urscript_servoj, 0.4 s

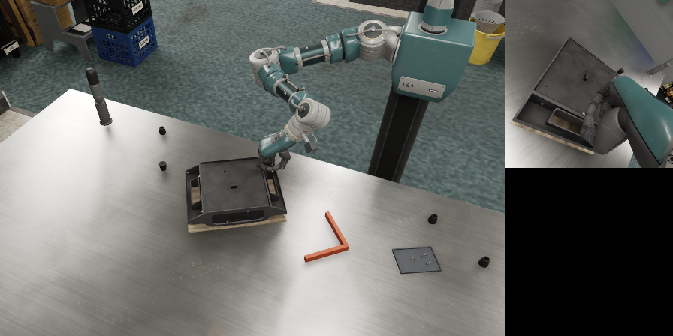R joints 61 62 -61 114 42 -109 103, 507 -323 122, 0 0 -100, 45 -89 0, 0, tips 18 39 106, 19 51 108, 6 45 64, -10 42 57, -21 41 52. Torso joints 613. Base. Camera 1332 -39 1010, -65 -27 -71, -39 92 1
servoj([1.0692, 1.0807, -1.0696, 1.9978, 0.7379, -1.9090, 1.7946])
rq_move(255)
set_thumb([0.018, 0.039, 0.106])
set_index([0.019, 0.051, 0.108])
set_middle([0.006, 0.045, 0.064])
set_ring([-0.010, 0.042, 0.057])
set_little([-0.021, 0.041, 0.052])
set_torso([0.613])
set_base([0.000, 0.000, 0.0000])

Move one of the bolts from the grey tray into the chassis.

servoj([1.0411, 1.1164, -1.0269, 1.8921, 0.7628, -1.9961, 1.9402])
set_thumb([0.018, 0.041, 0.105])
set_index([0.020, 0.047, 0.105])
set_ring([-0.010, 0.042, 0.058])
